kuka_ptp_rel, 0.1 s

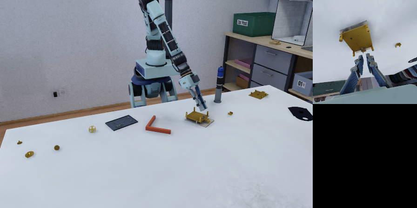R joints 35 38 38 125 13 -8 -49, 567 57 87, 53 26 -81, -44 90 0, 13. Torso joints 314. Base. Camera 1584 -582 663, -85 32 -43, 35 94 -1

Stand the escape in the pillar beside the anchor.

PTP_REL {A1 0.32, A2 0.85, A3 1.35, A4 -1.24, A5 -2.21, A6 1.52, A7 -1.52}
GRIP(36.3)
